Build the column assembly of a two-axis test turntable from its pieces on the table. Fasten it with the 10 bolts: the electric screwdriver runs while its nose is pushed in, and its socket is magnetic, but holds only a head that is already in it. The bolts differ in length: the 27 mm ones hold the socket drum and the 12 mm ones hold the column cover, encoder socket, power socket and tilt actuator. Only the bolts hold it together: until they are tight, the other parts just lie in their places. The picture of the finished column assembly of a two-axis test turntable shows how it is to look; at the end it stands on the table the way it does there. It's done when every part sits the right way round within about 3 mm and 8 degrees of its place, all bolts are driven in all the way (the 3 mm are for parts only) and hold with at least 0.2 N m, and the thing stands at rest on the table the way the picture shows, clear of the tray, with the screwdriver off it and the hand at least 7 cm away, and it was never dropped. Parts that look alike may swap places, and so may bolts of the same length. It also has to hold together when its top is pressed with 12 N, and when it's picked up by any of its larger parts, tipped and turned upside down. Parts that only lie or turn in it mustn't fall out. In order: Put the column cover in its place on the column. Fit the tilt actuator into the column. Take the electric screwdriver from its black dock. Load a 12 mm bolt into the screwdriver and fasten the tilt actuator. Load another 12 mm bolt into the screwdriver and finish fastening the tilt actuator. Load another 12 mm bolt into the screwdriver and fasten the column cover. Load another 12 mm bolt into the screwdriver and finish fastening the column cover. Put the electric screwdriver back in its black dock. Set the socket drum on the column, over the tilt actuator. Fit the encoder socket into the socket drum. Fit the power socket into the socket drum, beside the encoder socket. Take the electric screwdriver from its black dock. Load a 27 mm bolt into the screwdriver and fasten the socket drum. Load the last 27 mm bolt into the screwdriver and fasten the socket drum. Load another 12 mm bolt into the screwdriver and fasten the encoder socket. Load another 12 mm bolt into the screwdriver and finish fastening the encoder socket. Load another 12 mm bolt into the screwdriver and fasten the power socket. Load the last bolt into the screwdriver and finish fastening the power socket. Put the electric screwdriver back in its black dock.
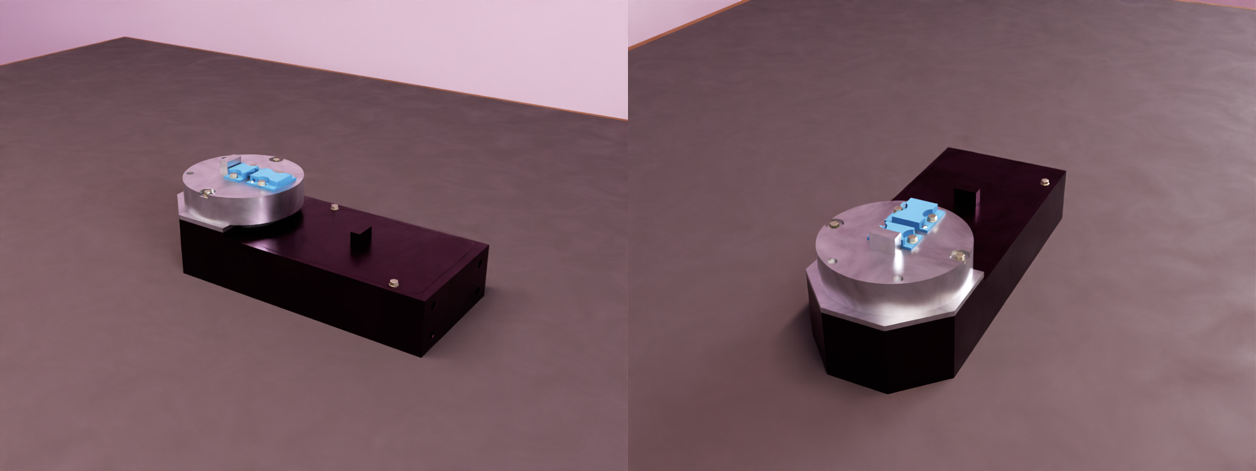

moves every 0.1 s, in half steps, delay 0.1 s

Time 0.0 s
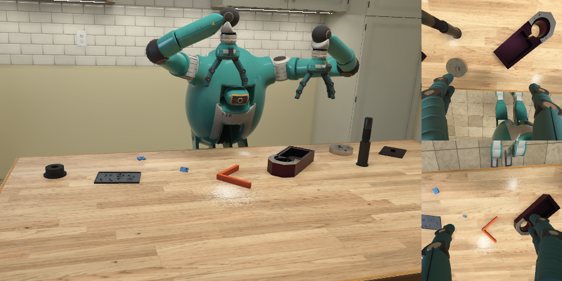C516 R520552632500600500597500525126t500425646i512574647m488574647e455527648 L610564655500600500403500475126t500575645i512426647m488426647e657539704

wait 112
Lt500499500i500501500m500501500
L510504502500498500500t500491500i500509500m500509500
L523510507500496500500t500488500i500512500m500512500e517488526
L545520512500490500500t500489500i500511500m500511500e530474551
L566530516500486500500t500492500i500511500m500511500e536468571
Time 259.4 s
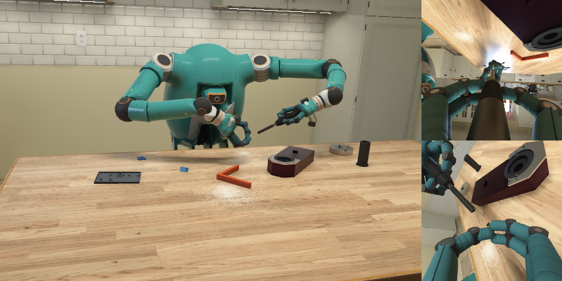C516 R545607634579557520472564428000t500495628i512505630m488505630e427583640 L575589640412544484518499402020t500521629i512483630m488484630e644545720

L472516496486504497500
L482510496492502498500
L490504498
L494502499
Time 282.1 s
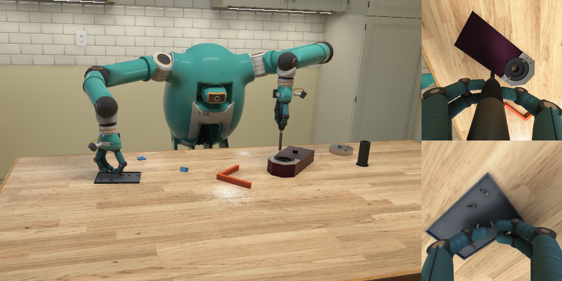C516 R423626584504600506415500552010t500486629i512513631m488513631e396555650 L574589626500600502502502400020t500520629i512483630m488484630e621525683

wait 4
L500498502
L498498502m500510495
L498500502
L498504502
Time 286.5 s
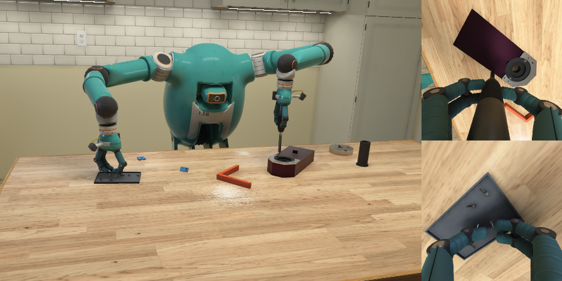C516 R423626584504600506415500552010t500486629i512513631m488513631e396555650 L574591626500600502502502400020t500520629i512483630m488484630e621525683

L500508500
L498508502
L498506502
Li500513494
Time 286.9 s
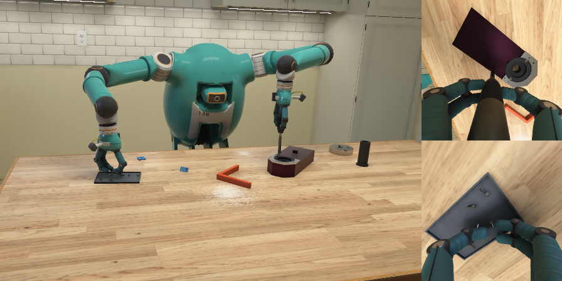C516 R423626584504600506415500552010t500486629i512513631m488513631e396555650 L573592626500600502502502400020t500520629i512483630m488485630e621526683

hold
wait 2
L502506500e504516499
Re500494500 L502508500
L502510500
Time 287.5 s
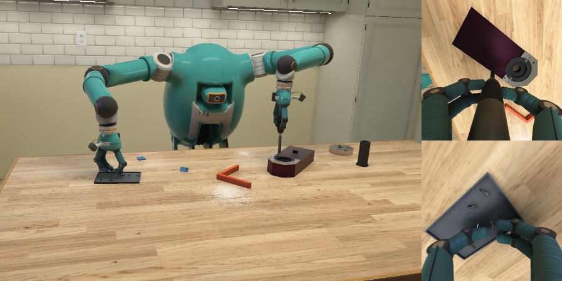C516 R423626584504600506415500552010t500486629i512513631m488513631e396555650 L573592626500600501502501400019t500521629i512483630m488485630e621527683

hold
L500512500
L502510500
Li500512495
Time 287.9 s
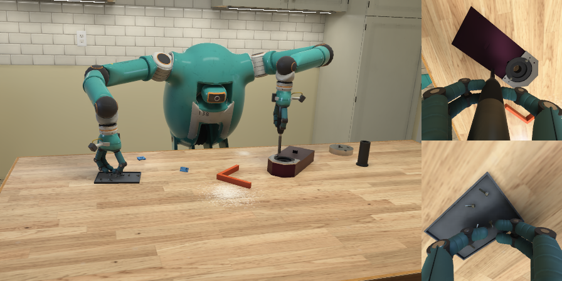C516 R423626584504600506415500552010t500486629i512513631m488513631e396554650 L573592626500600501502501400019t500520629i512483630m488485630e621527683

L502510500
L502512500m500509496
hold
hold
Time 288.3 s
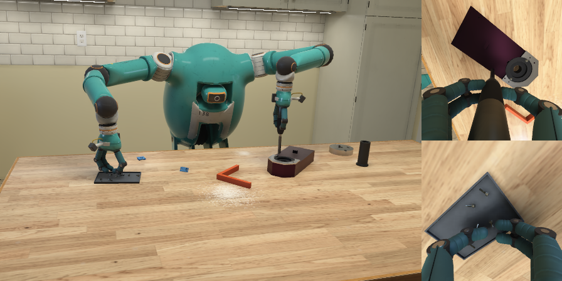C516 R423626584504600506415500552010t500486629i512513631m488513631e396554650 L573593626500600501502501400019t500521629i512483630m488485630e621527683

L502510500
L502512500
hold
hold
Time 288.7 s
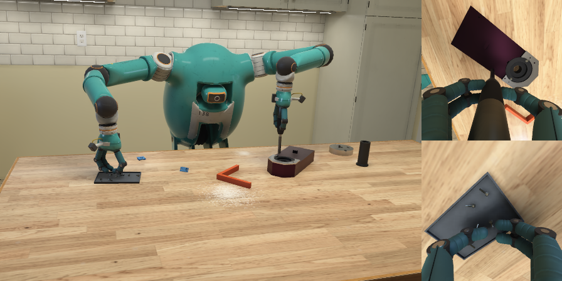C516 R423626584504600506415500552010t500486629i512513631m488513631e396554650 L573593626500600501502501400019t500521629i512483630m488485630e621528683

L502512500
hold
hold
L502512500
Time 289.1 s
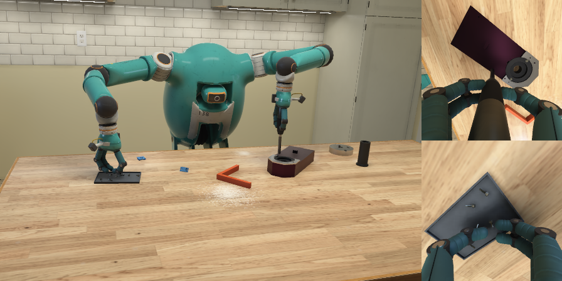C516 R423626584504600506415500552010t500486629i512513631m488513631e396554650 L573593626500600501502501400019t500521629i512483629m488485630e621528683

hold
hold
hold
L502512500
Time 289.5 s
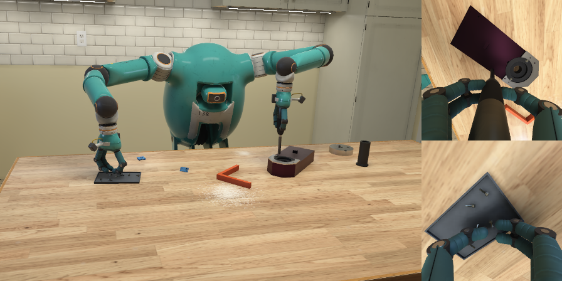C516 R423626584504600506415500552010t500486629i512513631m488513631e396554650 L573593626500600501502501400019t500521629i512483629m488485630e621528683

R502504500500498500500
R502510502500492500500
R503516503500490500500 L502512500
R502514500500494500500
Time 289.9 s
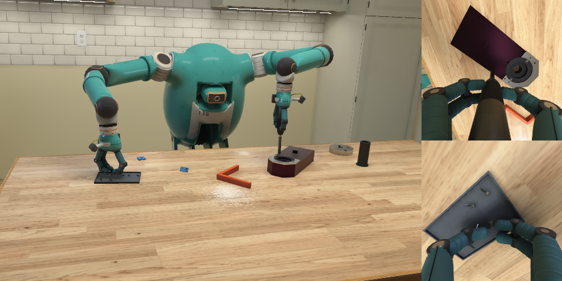C516 R423627584504600506413500550010t500486629i512513631m488513631e396554650 L573593626500600501502501400019t500521629i512483629m488485630e621528683

R500510500
L502512500
L502514500
Rm500501502
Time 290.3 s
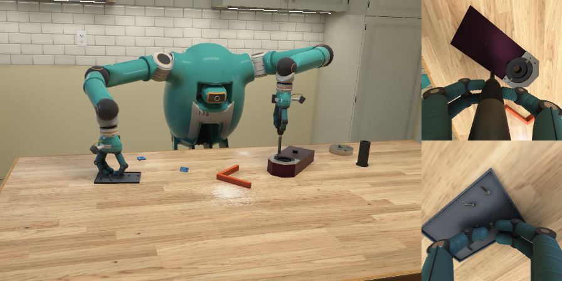C516 R423629585503600506412500547010t500486629i512513631m488513629e396555650 L573594626500600501502501400019t500521629i512483629m488485630e621528683

Lt500486493
hold
Rm500502503
Rt500503500i500497500m500498502
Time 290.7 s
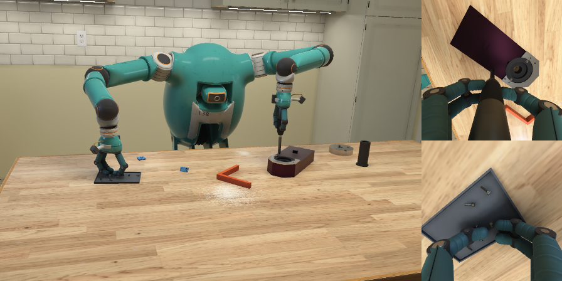C516 R423629585503600506412500547010t500486629i512513631m488513629e396555650 L573594626500600501502501400019t500521628i512483629m488485630e621528683

Rt500502499i500498499m500500501
Rt500504498i500497499m500498500
R502504498t500505497i500496498m500497499
Rt500504498
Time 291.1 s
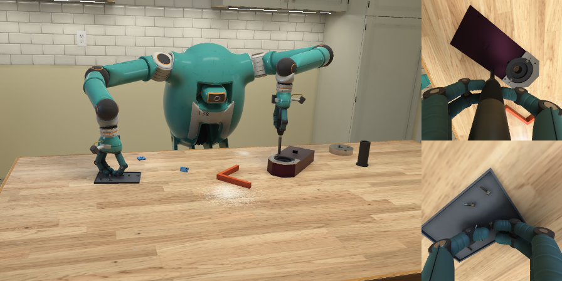C516 R423629585503600506412500547006t500488629i512511630m488512630e396555650 L573594626500600501502501400019t500521628i512483629m488485630e621528683

Rt500503499
Rt500497503i500502502m500501502
hold
Rt500502502i500497502m500497502
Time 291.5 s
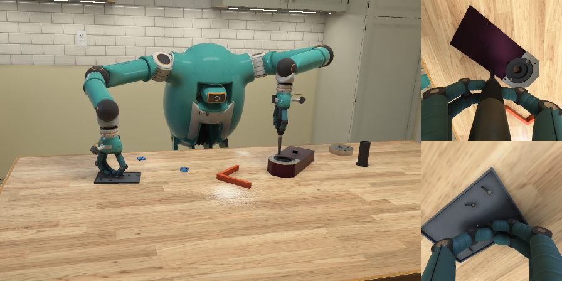C516 R423629585503600506412500548000t500492627i512508629m488509629e396555650 L573594626500600501502501400019t500521628i512483629m488485630e621528683

Ri500496501m500496501 L502512502
Rt500505500i500495500m500495500
R500504500t500501500i500499500m500499500 L502512500
Rt500502498i500498499m500498498 Li500511496
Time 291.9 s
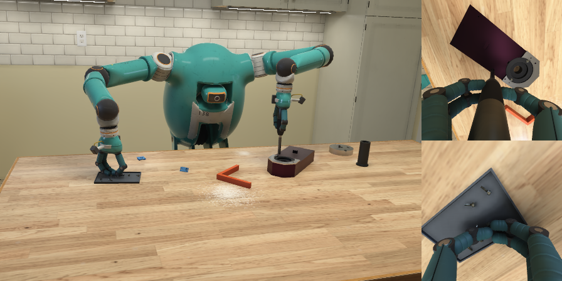C516 R423629585503600506412500548000t500493629i512505630m488506631e396555650 L573594626500600501502501400019t500521628i512483629m488485630e621528683

Rt500503498i500498499m500498499 Lt500486492
hold
Rt500502499
hold
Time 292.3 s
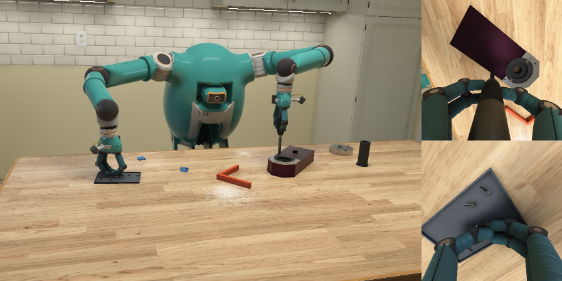C516 R423629585503600506412500548000t500495628i512505629m488505630e396555650 L573594626500600501502501400019t500520628i512483629m488485629e621528683

hold
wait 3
R500500498
R500496498
R500494498
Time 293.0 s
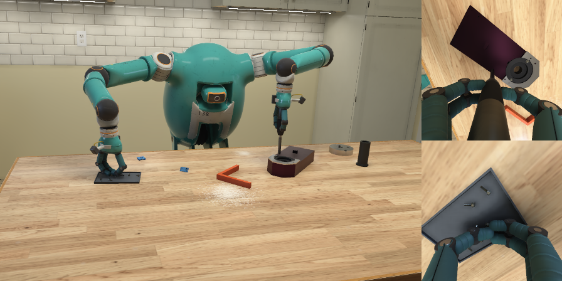C516 R423629585503600506412500548000t500495628i512504630m488505630e396555650 L573594626500600501502501400019t500520628i512483629m488485629e621528683

R500490500 Li500511497
R500490500
R500490498
R500492498
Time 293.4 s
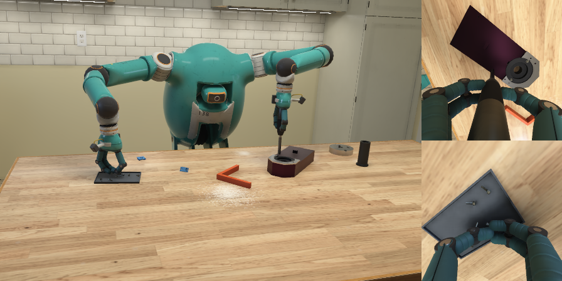C516 R423627585503600506412500548000t500495628i512504630m488505630e396554650 L573594626500600501502501400019t500520628i512483629m488484629e621528683

L500514500
hold
hold
Ri500499500
hold
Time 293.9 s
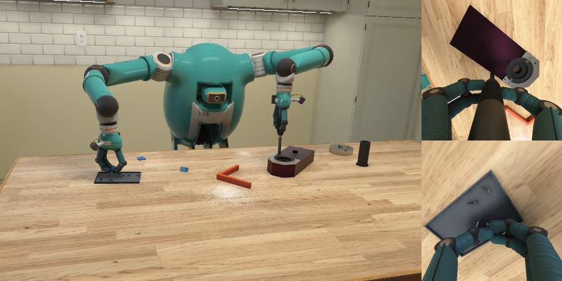C516 R423626585503600506412500548000t500495628i512504630m488505630e396554650 L573594626500600501502501400019t500520628i512483629m488485629e621528682

L502512502
hold
hold
hold
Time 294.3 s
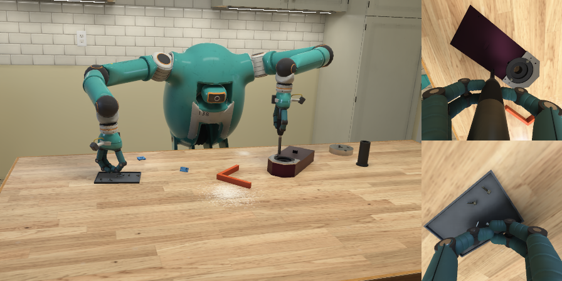C516 R423626585503600506412500548000t500495628i512504630m488505630e396554650 L573594626500600501502501400019t500520628i512483629m488484629e621528683

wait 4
R500494500 L502510500
R500486500 L502504500
R510474502500496498500 L500494500
R523464509501492494500 L500486500
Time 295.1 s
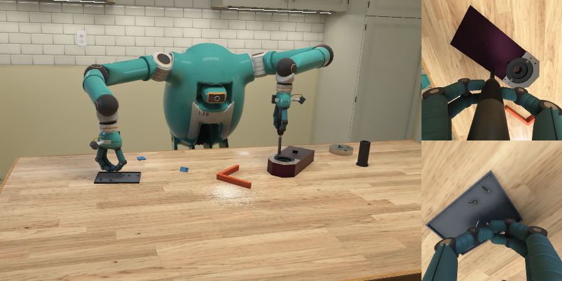C516 R423624585503600506412500548000t500495628i512504630m488505630e396553650 L573594626500600501502501400019t500520628i512483629m488484629e621528683

R543464517502486490500 L500474500
R566474528501478484500 L500454500
R580484536500474480500 L501452504498498508500
R590490538501470478500 L504460509496496518500
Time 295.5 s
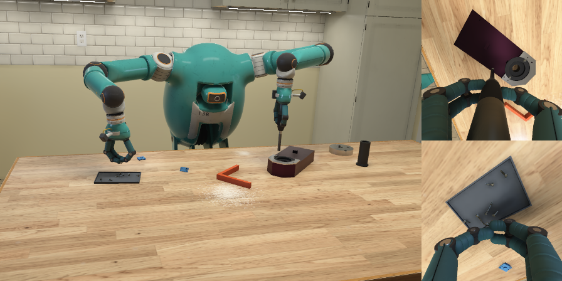C516 R433617588510599507408507538000t500495628i512504630m488505630e394551651 L573588626500600502502502400019t500520629i512483630m488484630e621526683

R596492537499468477500e503502497 L513476515494494529500
R596492539497470475500 L517490524493492543500
R596490539497470475500 L518500530493490554500
R596492539495470474500 L518504530491488560500
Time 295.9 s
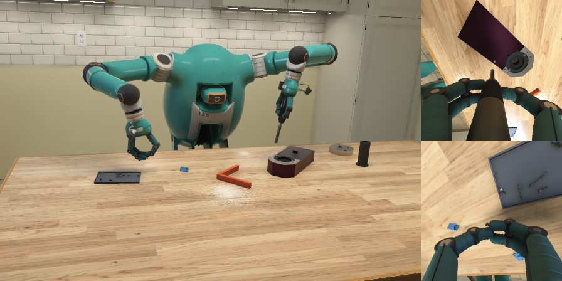C516 R454615597525596510404524516000t500495628i512504630m488505630e395552651 L575583630478597497507498400019t500520629i512483630m488484630e630527693

R594494541493470476500 L520508531491490560500
R590494538493472476500 L520508531491490560500
R592494538493472474500 L518510530493490560500
R594492539491472474500 L516512530495492560500i500512495
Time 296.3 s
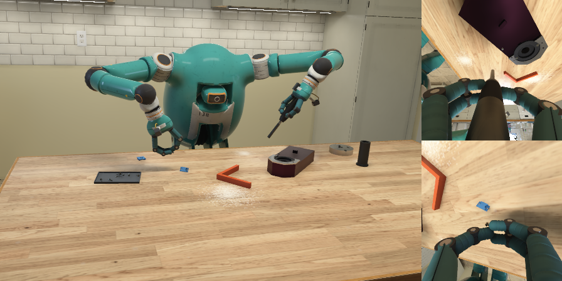C516 R475613606540591513409541492000t500495628i512504630m488505630e397556649 L578583636439578488516497401019t500520629i512483630m488484630e641534713

R594490539489472475500 L508512522495494552500
R594492539487474475500e525524487 L497514514497494540500
R594494539485474472500 L488514508498496526500
R594494539485474472500 L485510503499500512500
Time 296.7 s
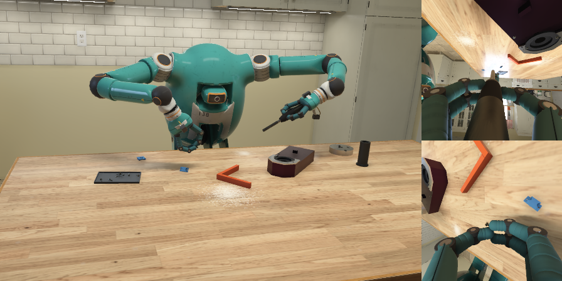C516 R496611614553583516422556470000t500495628i512504630m488505630e402562646 L579585641415549482522501402019t500520628i512483631m488484630e644540723

R592494540485476474500 L488508499
R594492539483478474500 L494502499500500500500
R594494539483478474500
R596496541484478472500
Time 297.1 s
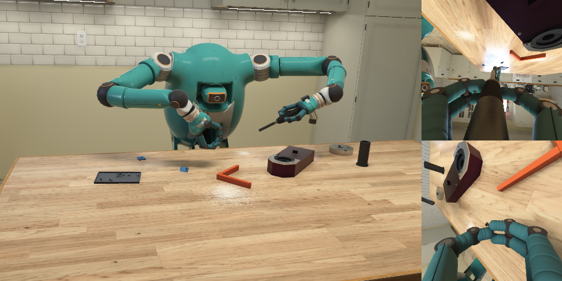C516 R517609623566573517442564450000t500495628i512504630m488505630e410570643 L577587641412544481522502402019t500520628i512483631m488484630e644542723

R592496538481480473500e549536490
R587494535481482475500
R571494530484486478500
R549498521489490485500
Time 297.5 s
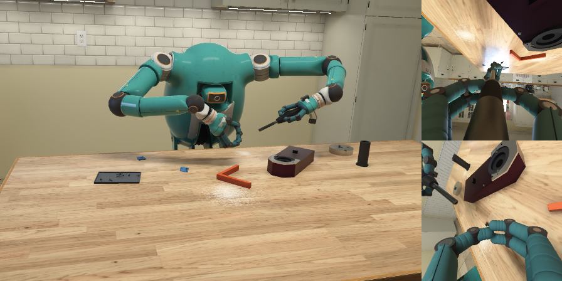C516 R538607631576562520464565433000t500495628i512504630m488505630e422579640 L577587641412544481522501402019t500520628i512483631m488484630e644542723

R526498512493496492500
hold
R502500500500500498500
hold
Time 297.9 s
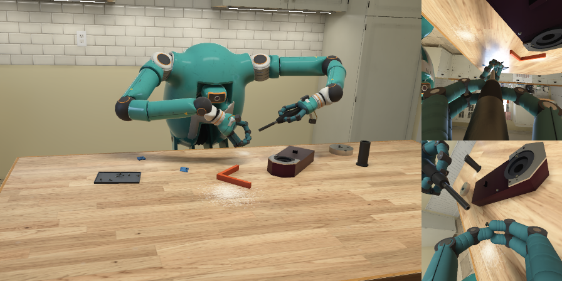C516 R545607634580557520472564428000t500495628i512504630m488505630e426582640 L577587641412544481522502402019t500520628i512483631m488484630e644542723

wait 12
Li500512494
hold
hold
hold
hold
hold
hold
hold
hold
Lt500487493
hold
hold
hold
hold
Li500513494
hold
hold
L500500500498500500500
L498502500493504496500
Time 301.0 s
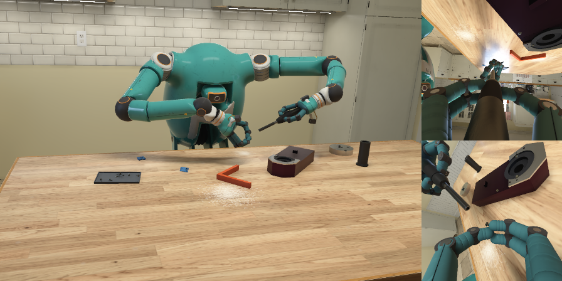C516 R545607634580557520472564428000t500495628i512504630m488505630e426582640 L577587641412544481522501402019t500520628i512483630m488485630e644542723

L494506501485506495500
L488508499477510493500
L486510499473512490500
L486510499472512488500
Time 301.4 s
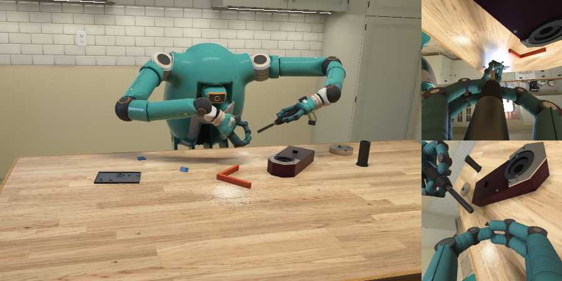C516 R545607634580557520472564428000t500495628i512504630m488505630e427582640 L575589641413545480516487402019t500520628i512483630m488484630e644543723

L486510497472512490500
L486508497477510491500
L486506497485508493500
L488504497493504496500
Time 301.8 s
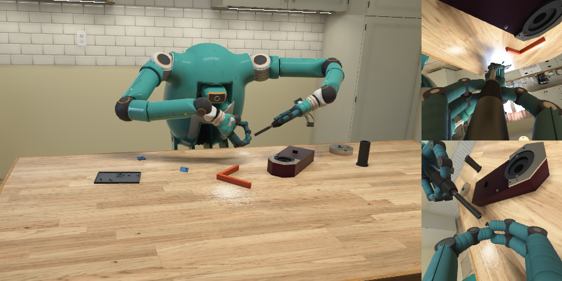C516 R545607634580557520472564428000t500495628i512504630m488505630e427582640 L572591641415548479506469405019t500520628i512483630m488484630e644544722

L492504498
L494504499
L494502499500500500500
L496502499
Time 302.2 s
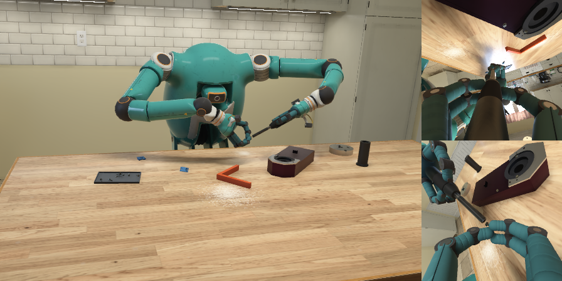C516 R545607634580557520472564428000t500495628i512504630m488505630e427582640 L570592640415548479505466406019t500520628i512483630m488484630e644545721

L498500500
L498498500
L496494499501500496500
R498498500 L494490499502500492500
